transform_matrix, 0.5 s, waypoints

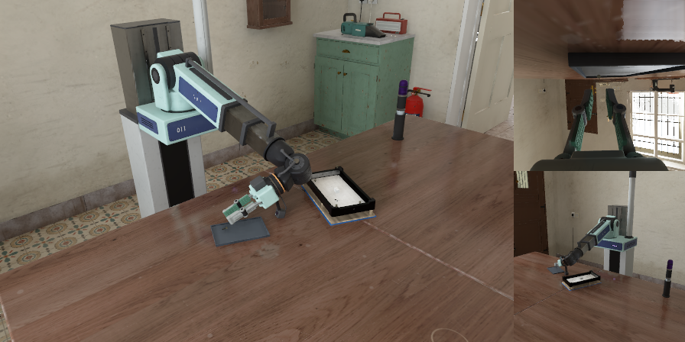R 566 -156 44, -25 -88 -41, 96 -27 0, 22. Base. Camera 1396 -670 658, -72 53 -44, 61 79 -5
matrix: 0.112 0.962 -0.249 0.566 0.394 -0.273 -0.878 -0.156 -0.912 0.000 -0.410 0.044; gripper: 0.022
base: 0.000 0.000 0.000

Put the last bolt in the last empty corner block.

matrix: 0.105 0.966 -0.235 0.564 0.396 -0.257 -0.882 -0.158 -0.912 0.000 -0.410 0.034; gripper: 0.012
